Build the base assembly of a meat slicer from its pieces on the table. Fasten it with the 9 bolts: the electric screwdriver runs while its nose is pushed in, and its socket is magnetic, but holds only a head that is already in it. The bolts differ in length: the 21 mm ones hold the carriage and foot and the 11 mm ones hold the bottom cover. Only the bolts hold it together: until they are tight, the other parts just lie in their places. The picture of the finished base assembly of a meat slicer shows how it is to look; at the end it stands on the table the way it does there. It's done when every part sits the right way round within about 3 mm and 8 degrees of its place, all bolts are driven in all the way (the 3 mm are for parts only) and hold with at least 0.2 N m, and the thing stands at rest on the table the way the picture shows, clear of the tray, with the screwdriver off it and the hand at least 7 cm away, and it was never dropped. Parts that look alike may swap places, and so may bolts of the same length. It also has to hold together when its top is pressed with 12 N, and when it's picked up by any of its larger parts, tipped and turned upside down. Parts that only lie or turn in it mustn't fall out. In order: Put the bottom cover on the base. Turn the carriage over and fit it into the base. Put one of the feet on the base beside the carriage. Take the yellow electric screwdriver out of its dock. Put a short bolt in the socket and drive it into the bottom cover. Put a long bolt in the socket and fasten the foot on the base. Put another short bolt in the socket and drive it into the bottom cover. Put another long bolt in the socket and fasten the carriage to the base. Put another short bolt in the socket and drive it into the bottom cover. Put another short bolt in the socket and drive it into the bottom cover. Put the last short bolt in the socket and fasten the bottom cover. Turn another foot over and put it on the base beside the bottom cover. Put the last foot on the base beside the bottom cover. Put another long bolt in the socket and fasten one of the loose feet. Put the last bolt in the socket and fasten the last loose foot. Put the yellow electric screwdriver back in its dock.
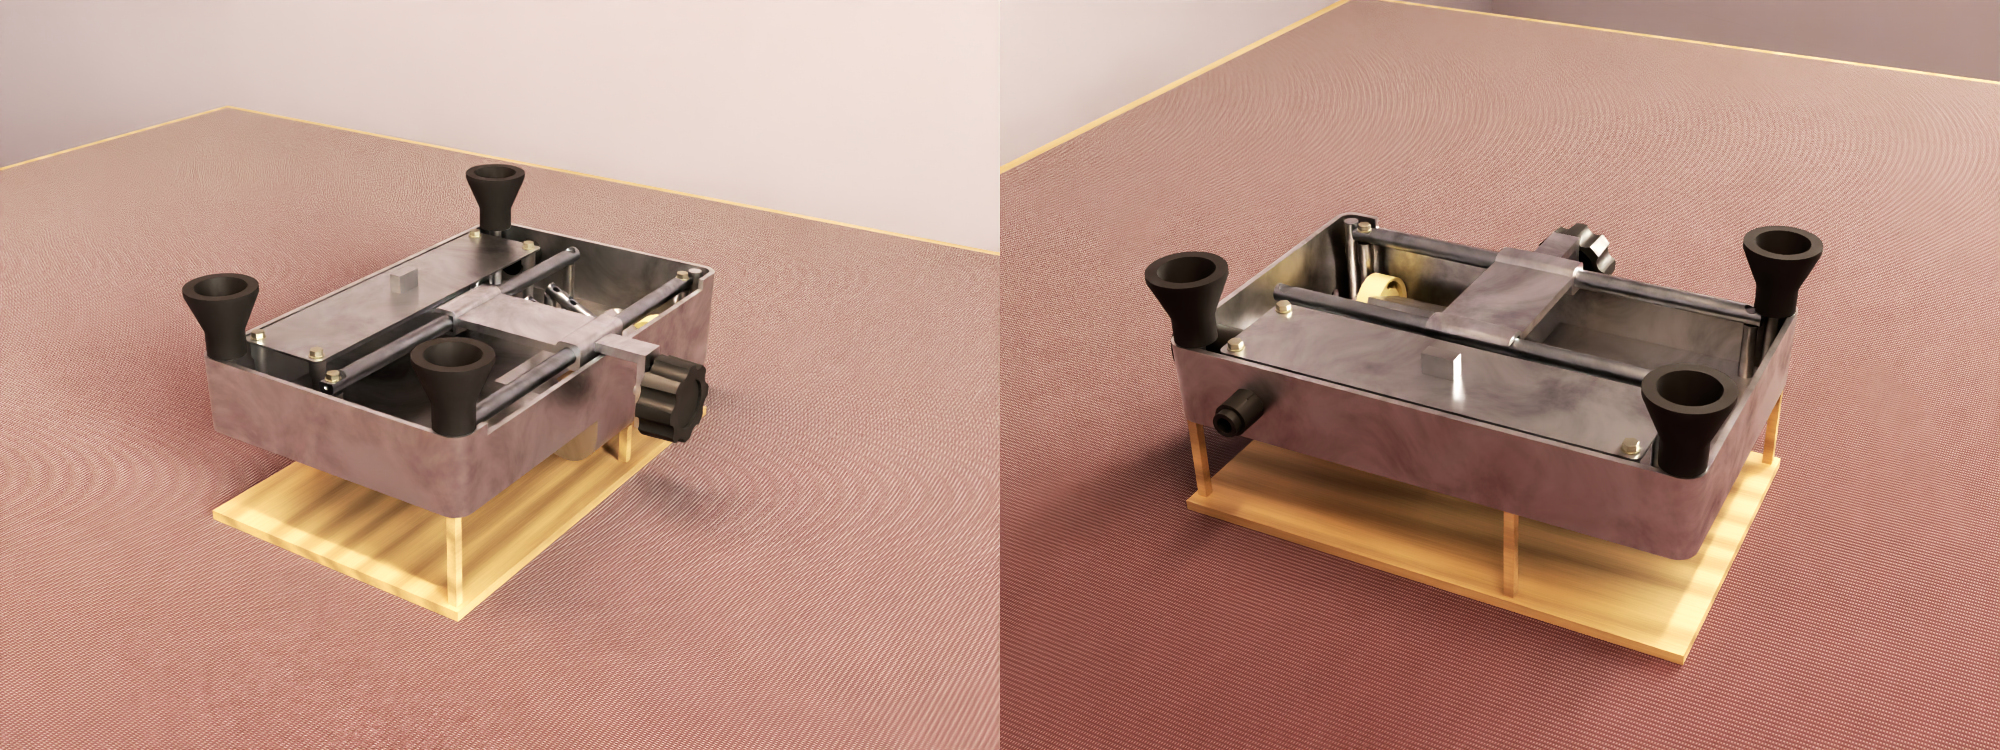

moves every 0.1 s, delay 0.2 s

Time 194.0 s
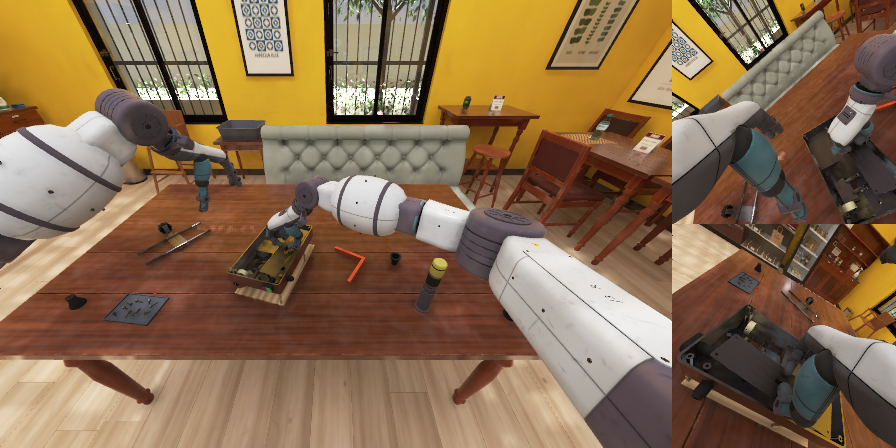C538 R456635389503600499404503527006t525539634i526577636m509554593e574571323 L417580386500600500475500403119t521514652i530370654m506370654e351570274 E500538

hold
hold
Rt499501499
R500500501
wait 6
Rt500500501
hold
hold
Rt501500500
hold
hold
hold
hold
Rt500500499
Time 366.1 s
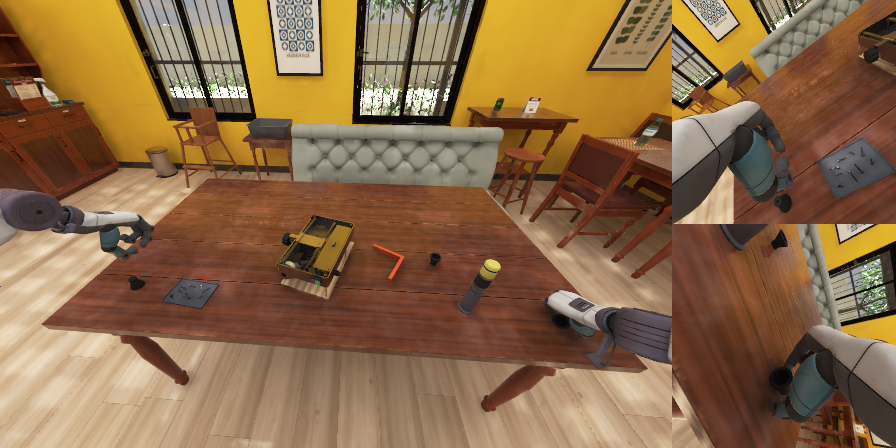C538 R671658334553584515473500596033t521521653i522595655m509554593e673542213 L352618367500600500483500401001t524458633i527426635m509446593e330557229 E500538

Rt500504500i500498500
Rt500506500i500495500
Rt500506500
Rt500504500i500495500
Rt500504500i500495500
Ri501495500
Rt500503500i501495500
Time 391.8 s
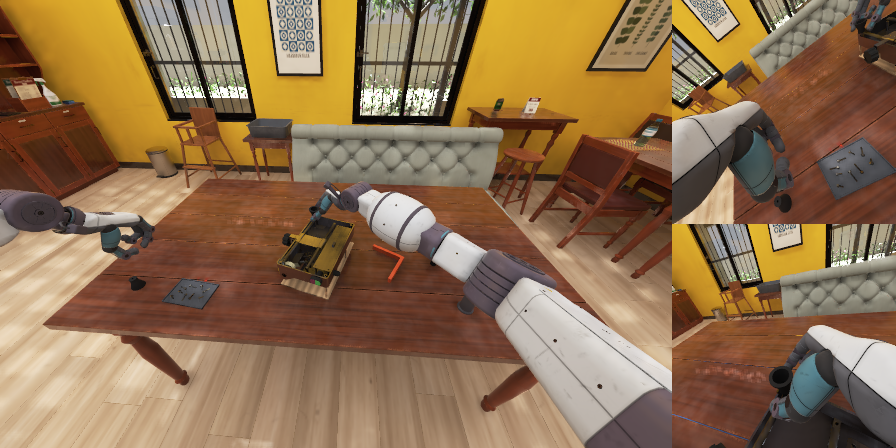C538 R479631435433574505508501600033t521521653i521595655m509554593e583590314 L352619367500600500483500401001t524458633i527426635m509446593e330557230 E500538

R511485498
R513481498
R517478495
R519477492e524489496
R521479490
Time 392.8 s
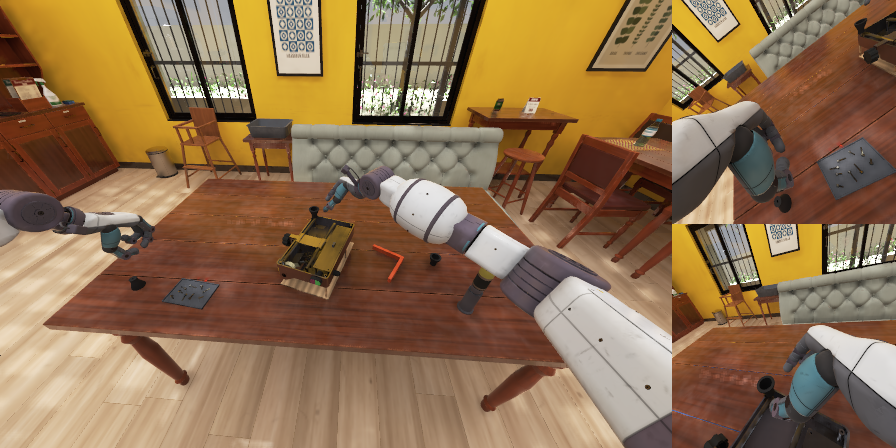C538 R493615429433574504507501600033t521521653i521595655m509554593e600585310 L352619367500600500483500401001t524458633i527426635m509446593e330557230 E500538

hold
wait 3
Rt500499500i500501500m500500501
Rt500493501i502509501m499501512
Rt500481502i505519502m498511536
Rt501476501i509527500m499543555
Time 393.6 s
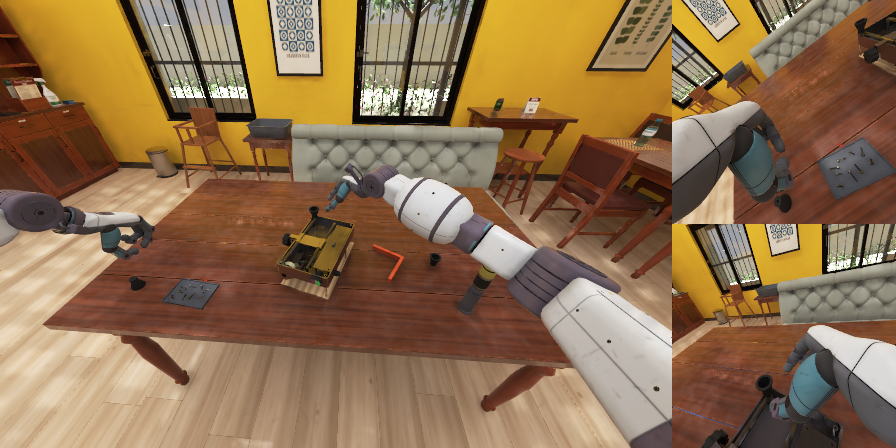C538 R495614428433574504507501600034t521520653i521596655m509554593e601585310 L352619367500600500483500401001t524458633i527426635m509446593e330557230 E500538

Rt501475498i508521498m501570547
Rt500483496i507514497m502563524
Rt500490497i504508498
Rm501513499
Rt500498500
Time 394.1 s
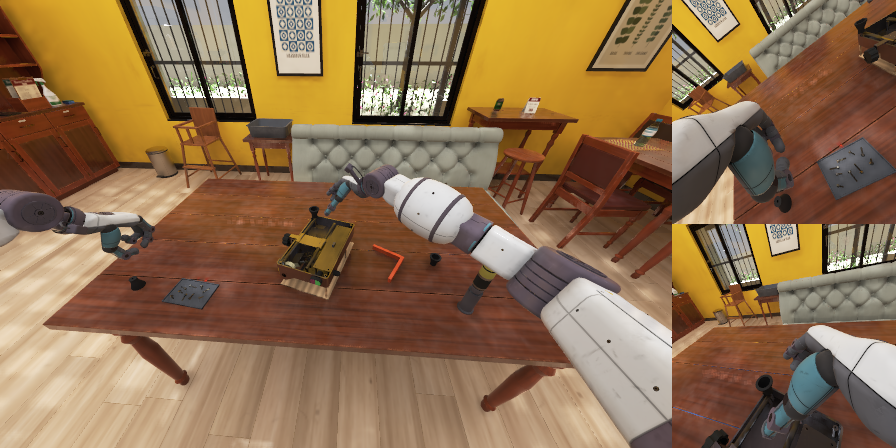C538 R495614428433574504507501600110t522491653i531625655m508617655e601585310 L352619367500600500483500401001t524458633i527426635m509446593e330557230 E500538

hold
hold
Rt500507501i500499500m500498500
R503499499500501499500t500510501i500495501m500495500
R507499497t500512501i500492501m500491500
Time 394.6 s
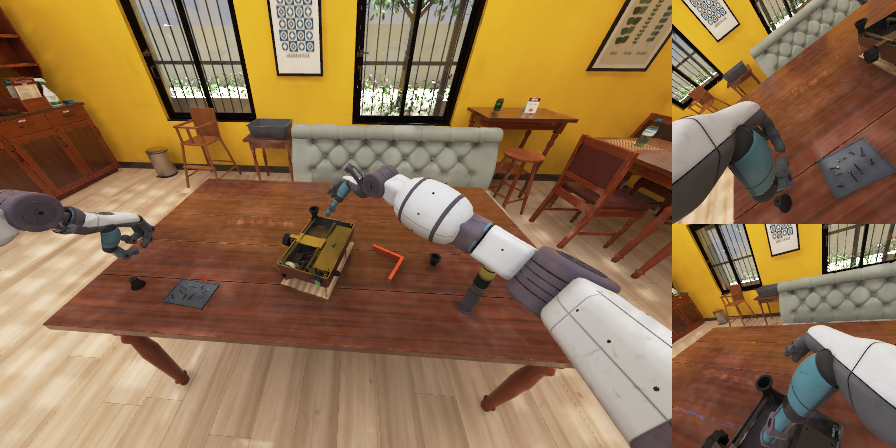C538 R495614428433574504507501600119t522486652i534630654m509630654e601585310 L352619367500600500483500401001t524458633i527426635m509446593e330557230 E500538

R515498494500501498500t500511500i500491500m500490500
R523498492499502497500t499511500i500490500m500489500
R531496488498502495500t499511500i500490500m500489500e525491490
R538496486498503494500t500511500i500490500m500489500
R543494483498503494500t500508500i500490500m500489500
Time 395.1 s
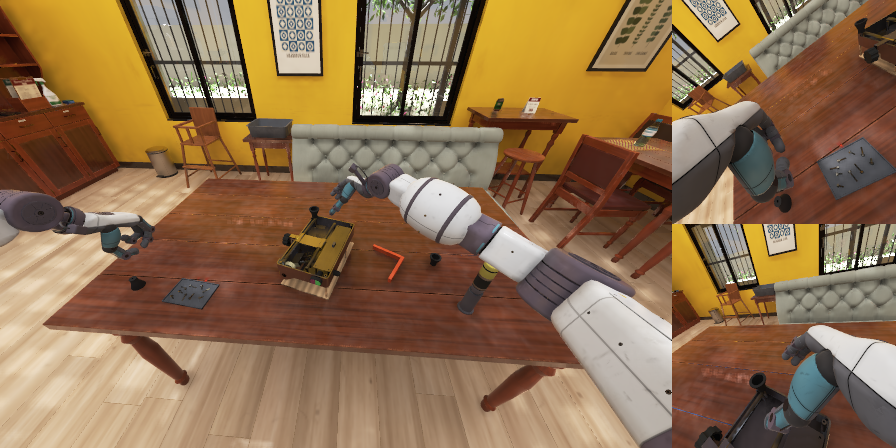C538 R500613426435576505509501600095t522503653i533618654m509618654e606584308 L352619367500600500483500401001t524458633i527426635m509446593e330557230 E500538

R544494481497503493500t500506500i500489500m500489500e533488483
R544493480497503493500t500504500i500489500m500490500
R544493479497503493500t500503500i500495500m500495500
R544494478497503493500t500503500i500496500m500497500e531486480
R544494477497504493500t500499500i501500500m500500501
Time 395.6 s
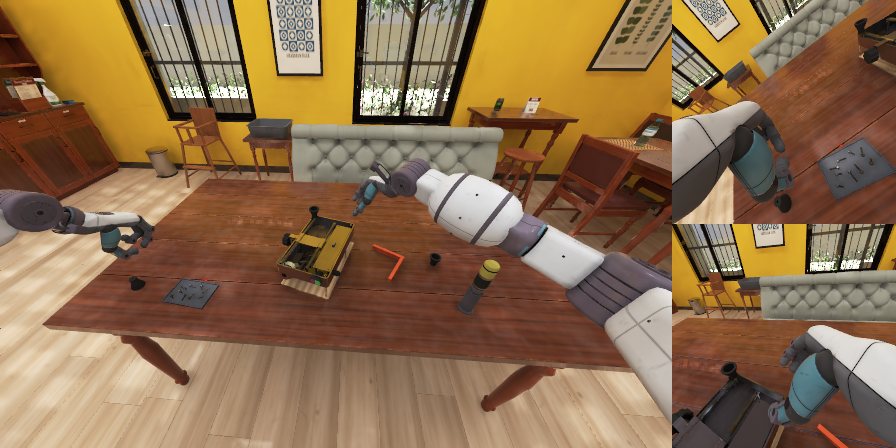C538 R522611417444583506516503599066t521515653i533601655m509601654e622579300 L352619367500600500483500401001t524458633i527426635m509446593e330557230 E500538

R543494475497504493500t500503500i500497500m500498500
R543494473496503493500t500508500i500495500m500495500
R541493473496503493500t501512499i499493499m500493498e527483477
R540493473496504493500t500500501i500501500m500501500
R539493472496504493500t500496500
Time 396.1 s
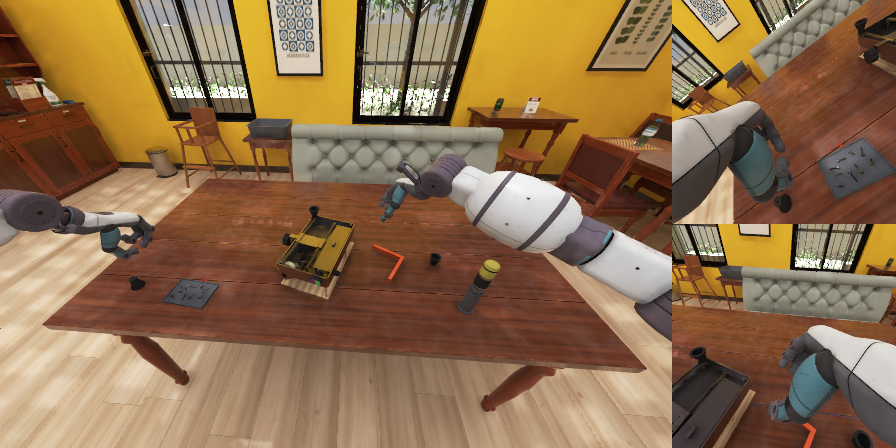C538 R545608405455589506523505597057t521519653i534597655m509596654e638573288 L352618367500600500483500401001t524458633i527426635m509446593e330557230 E500538

R538494470495503493500
R537494469495503493500i500501500
R537494469495504493500t500499500e521483475
R537494468495504492500
R536493467495504492500
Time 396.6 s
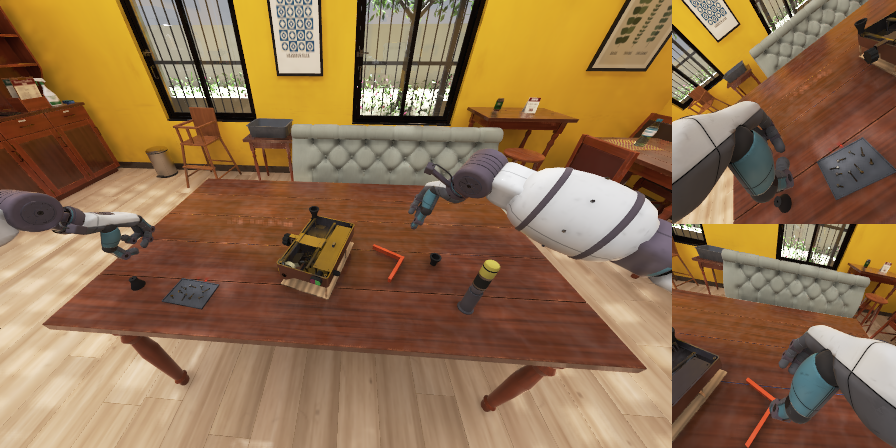C538 R566605390466594503531508595058t521519653i534597655m509597654e651565275 L352619367500600500483500401001t524458633i527426635m509446593e330557230 E500538

R534493465495504493500
R533494464495504493500
R532495463494503493500
R531495463494503493500
R529495463494504493500
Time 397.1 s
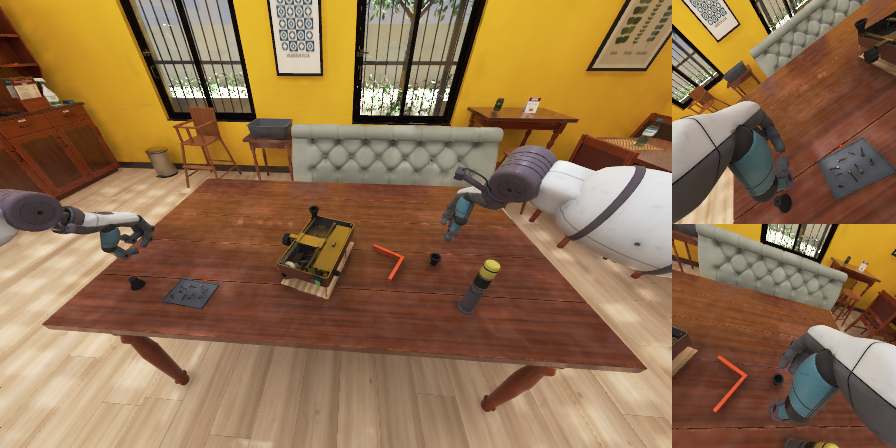C538 R585602372479598498539510591058t521519653i533597654m509597654e661558260 L352618367500600500483500401001t524458633i527426635m509446593e330557230 E500538

R527496464494504494500e511485473
R524500468495504495500
R520504474496503495500
R513510481496502496500
R509509488
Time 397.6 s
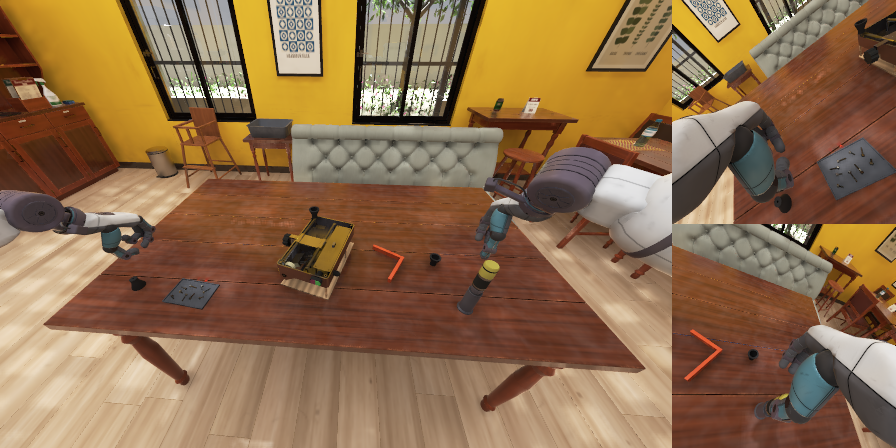C538 R600601354489599492547513587058t521519653i533597654m509597654e667552245 L352619368500600500483500401001t524458633i527426635m509446593e330557230 E500538

R505509494
R502507497499500499500
R500504499
hold
R500500501
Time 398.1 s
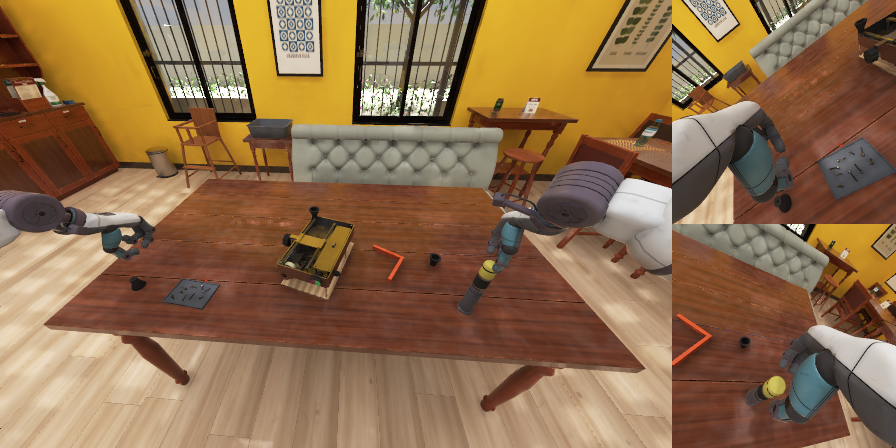C538 R605605347493599488549514586058t521519653i533597654m509597654e669551240 L352619368500600500483500401001t524458633i527426635m509446593e330557230 E500538

hold
R500500500
hold
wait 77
R500503500
R501507501
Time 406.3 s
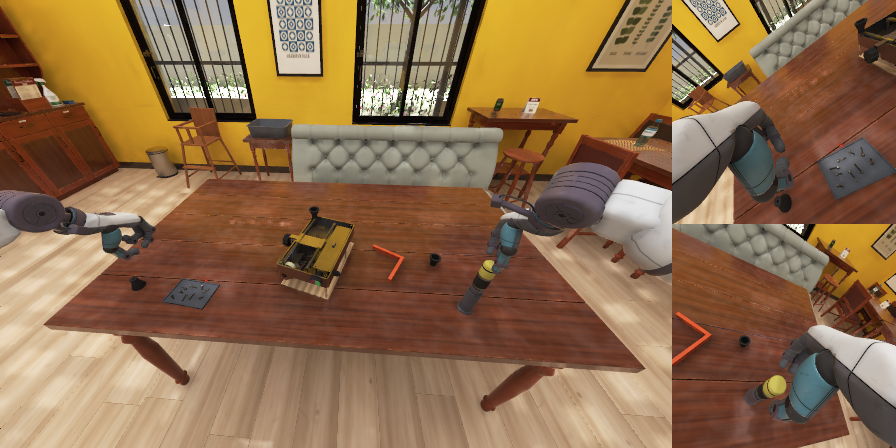C538 R605606347493599488549514586058t521519653i533597654m509597654e669551241 L352619368500600500483500401001t524458633i527426635m509446593e330557230 E500538

R501515501
R501521501500500501500
R501527500
R501529500
R500530499
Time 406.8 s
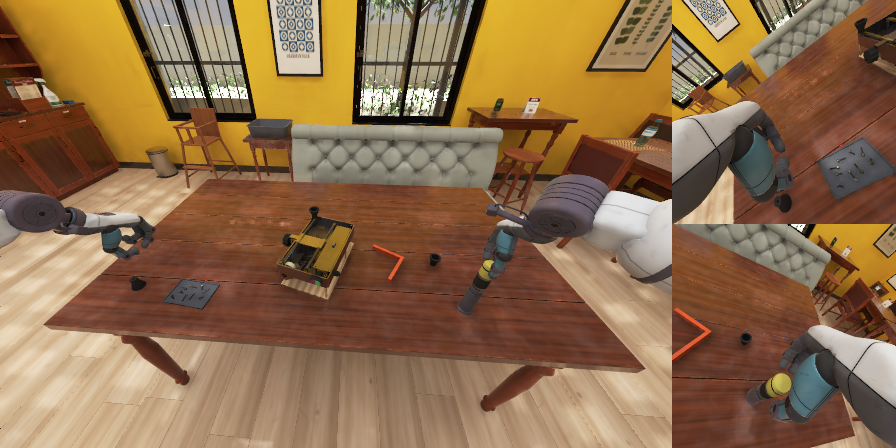C538 R605612348492599488549515586058t521519653i533597654m509597654e668552240 L352619368500600500483500401001t524458633i527426635m509446593e330557230 E500538

R500530500
R499530500
R499529500e499505503
R499524500
R500519500
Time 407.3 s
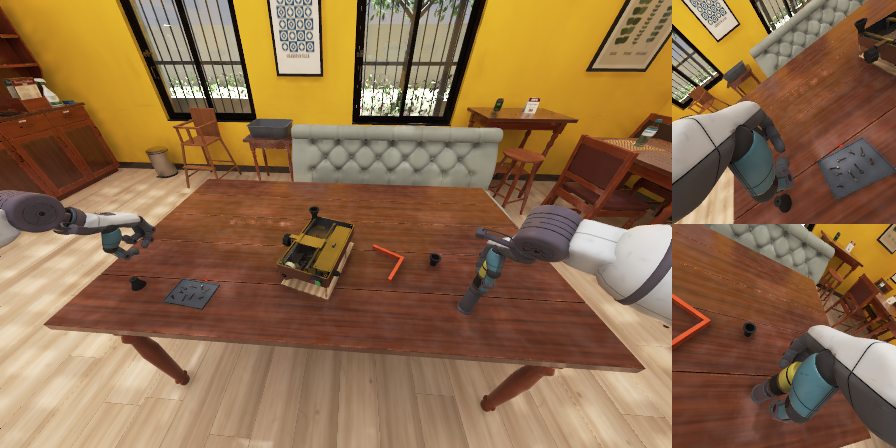C538 R605628348492599487549515586058t521519653i533597654m509597654e668556241 L352619367500600500483500401001t524458633i527426635m509446593e330557230 E500538

R501513500
R501511500
R501507500
R501505500
hold
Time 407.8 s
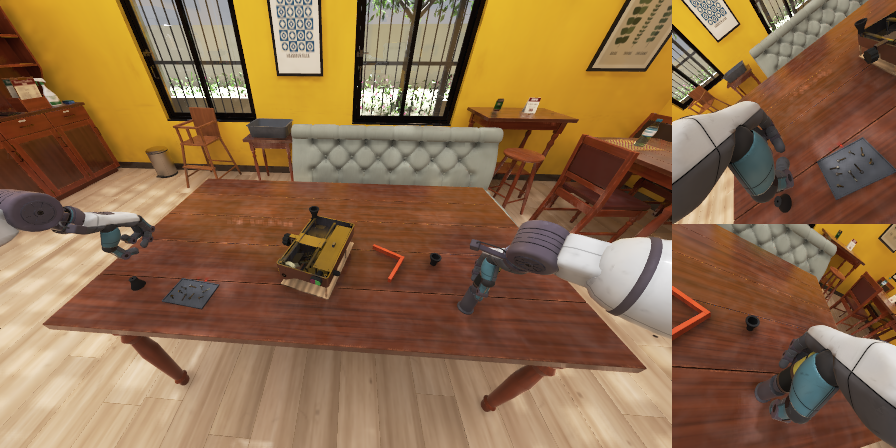C538 R605635348492599488549514586058t521519653i533597654m509597654e668557241 L352618367500600500483500401001t524458633i527426635m509446593e330557230 E500538

hold
R501503500
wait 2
Ri500499500m500499500
Ri500495500m500495500
Ri500492500m500492500
Ri500490500m500490500
Ri500489500m500489500
Ri500489500m500489500
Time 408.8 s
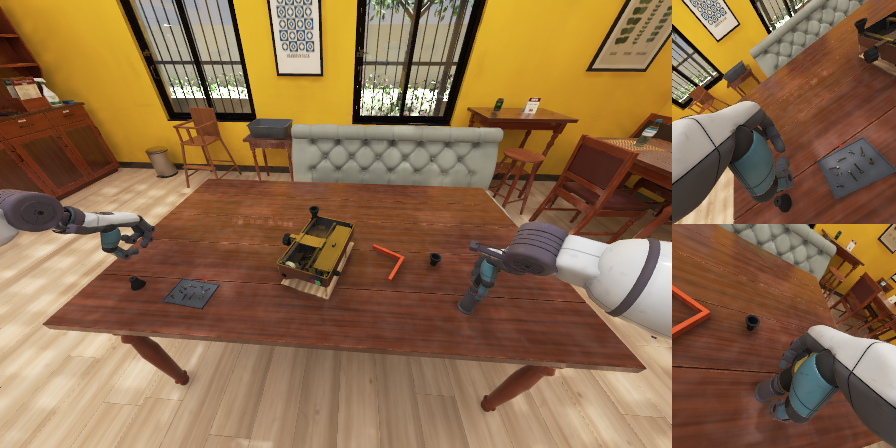C538 R605636348493599488549514586052t521519653i533591655m509591654e668558241 L352619367500600500483500401001t524458633i527426635m509446593e330557230 E500538

Ri500489500m500489500
Ri500489500m500489500
Rt500510499i500498499m500497498
Rt501521497i499495497m500493495
Rt502529494i498491495m499489493
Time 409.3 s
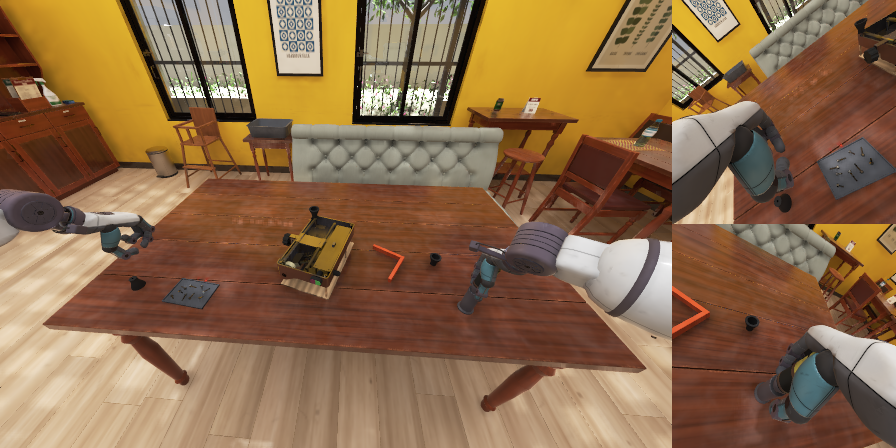C538 R605636348493599489549513586040t521518653i534578656m509580656e668558241 L352619367500600500483500401001t524458633i527426635m509446593e330557230 E500538

Rt502520496i498488496m499487494
Rt501517496i498484495m499482493
hold
hold
Rt501518496i497486496
hold
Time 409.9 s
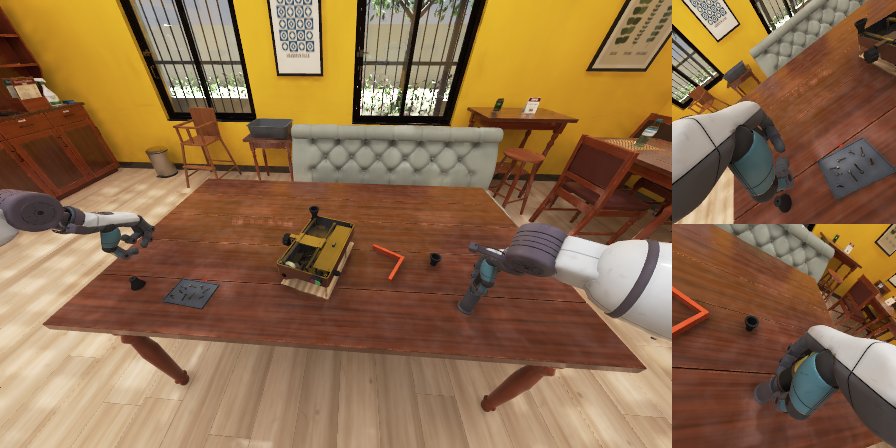C538 R605636348494599489549512586026t522532652i535577654m508579654e668558241 L352619367500600500483500401001t524458633i527426635m509446593e330557230 E500538

hold
hold
hold
hold
hold
hold
hold
hold
hold
Ri497485495
hold
hold
hold
hold
Rt500518496m500483493
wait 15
R500501499t500517496
R500500499
R500496499
R500491498
R500483499m499483492
R499474499
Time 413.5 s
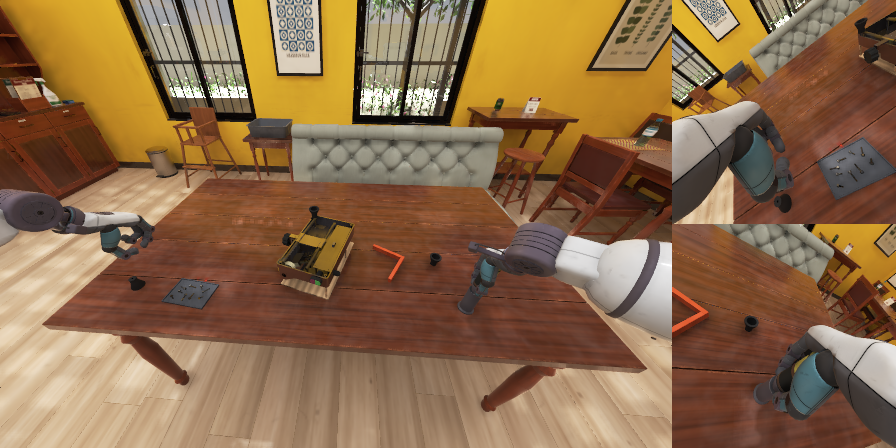C538 R605635347494599489549512586026t522531652i534577655m509579655e667557241 L352619367500600500483500401001t524458633i527426635m509446593e330557229 E500538

R499469499t500518496m499487494
R499468499
R499466500 L500502500500499500500
R499465500 L502502499500497500500
R496465501 L504503498500493499500
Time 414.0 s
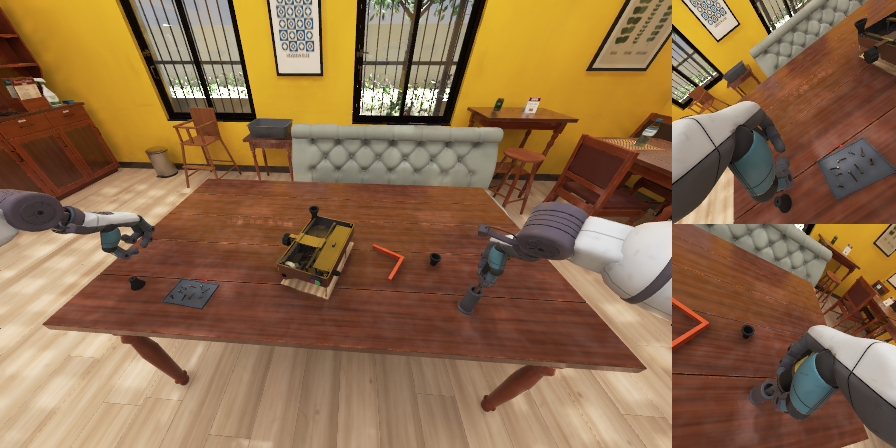C538 R605621348493599489549513586024t521531652i533577654m508576654e668554239 L352619367500600500483500401001t524458633i527426635m509446593e330557229 E500538

R492466504499499501500e498493509 L505505498500490499500
R484470510500497500500t501518496 L507507499500487498500
R478475516500496500500 L509509499501484498500
R470481521500495500500m500488494 L510511498500482498500
R465484525500494500500 L510511498500482498500
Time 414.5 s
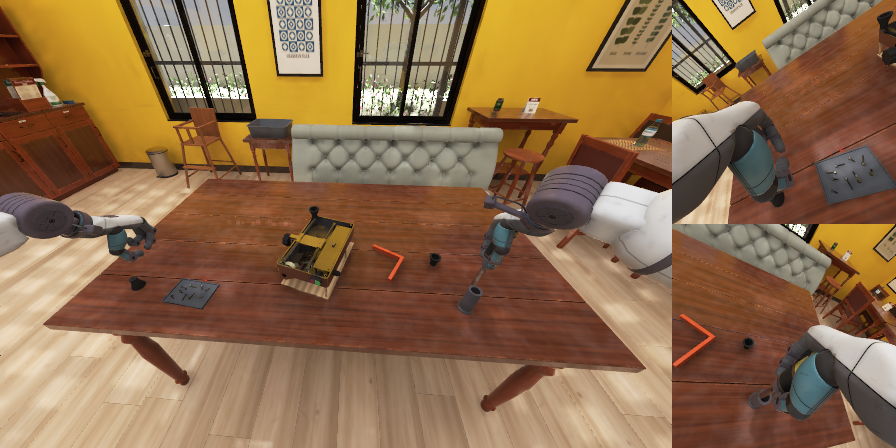C538 R600605351493599489546513588024t521531652i533576654m508575654e667552246 L355622367503600501503501400001t524458633i527426635m509446593e330557229 E500538

R459486526500494499500e481508544 L510511498500482498500
R456487526501493499500 L510511497501482498500
R455486525501493499500 L510511497501482498500
R455488524501493500500 L510511497501482498500
R455487523501493500500e475502541 L510510498501482498500
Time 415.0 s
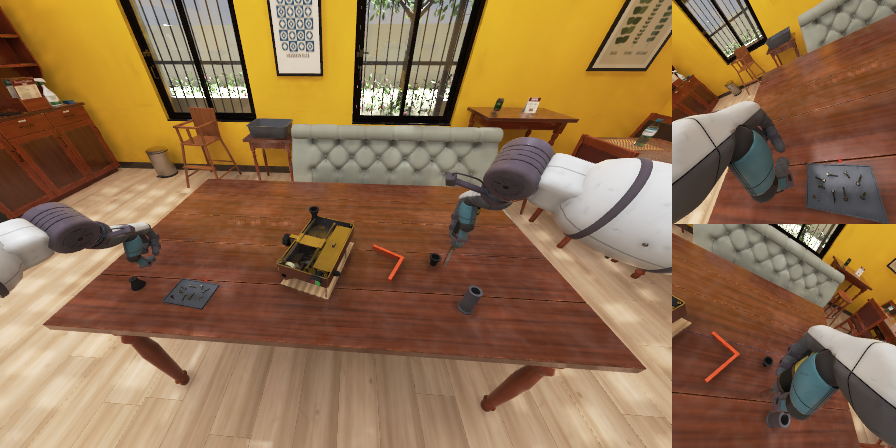C538 R579599364495599488536513592024t521531652i533576654m509575654e657557268 L361627366507600503535500406001t524458633i527426635m509446593e331560230 E500538

R454487522501493500500 L511510498501482499500e503510508
R453486520501493499500t502518496 L511510497501482499500
R452485519502493500500 L510507498502482499500
R452489516501493500500 L510512496501481498500
R452488516501493500500 L510511497501481499500
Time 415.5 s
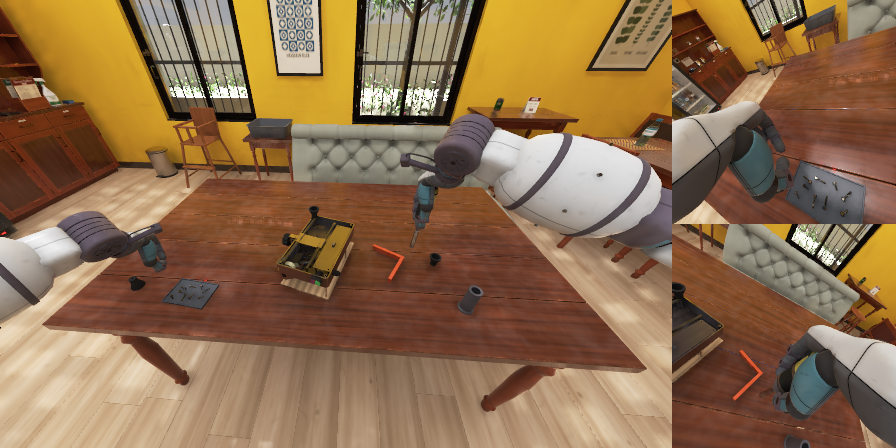C538 R558592374497599489525512596024t521531652i533576654m509575654e645557284 L365631365508599507561501421001t524458633i527426635m509446593e332564232 E500538

R451486515502493500500e467496532 L511511497501482499500
R450487514502493500500 L511511497501482499500
R450487512501492500500 L511510496502482499500
R450488511501492500500e465494527 L511510496502482499500
R450488509501493500500 L511511496501482500500
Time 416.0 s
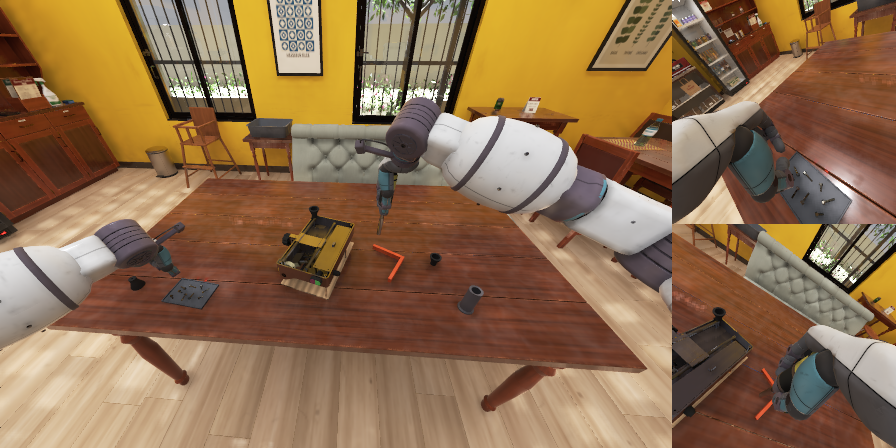C538 R532586382499600490513510599024t521531652i533576654m509575654e628556302 L371637363508599513584500445001t524458633i527426635m509446593e335573237 E500538

R449487508502493500500i498485494 L511511496501482500500
R449486506502493500500e463492521 L511510497502482500500
R449487504501493500500 L511511497502482499500
R449486503501493501500 L511510496501482500500
R449489502501493501500i497486495e463493517 L511511496501482500500e516521517
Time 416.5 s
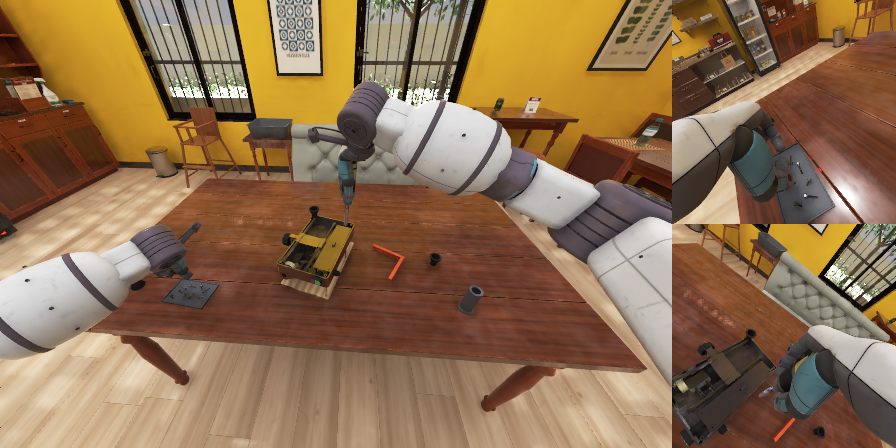C538 R503580387501600492499508600024t521531652i534575654m509575654e604553317 L377643362504598520598500478001t524458633i527426635m509446593e343587245 E500538

R449487501502493500500 L511510497502482500500
R448487499502493500500 L511510497502482500500
R447487497501493500500e460491513 L511511497501482501500
R448488497501493501500 L511511497501482501500
R450488496501493501500 L510513497501484501500e517518513
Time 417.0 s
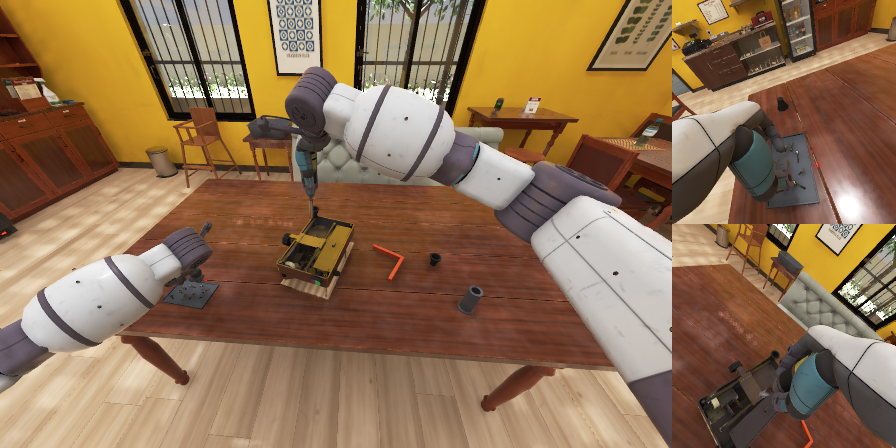C538 R479575387502600493487507599024t521531652i533576654m509575654e588550324 L381648360498597524600500508001t524458633i527426635m509446593e349595251 E500538

R453488495502494501500 L508513498501487501500
R460489494502495500500e469490505 L505513499501491500500e509505508
R468491494501496500500 L504513498500494500500e504501506
R479492496501497501500 L501509499500497500500
R487496497500498501500 L501507499500499500500
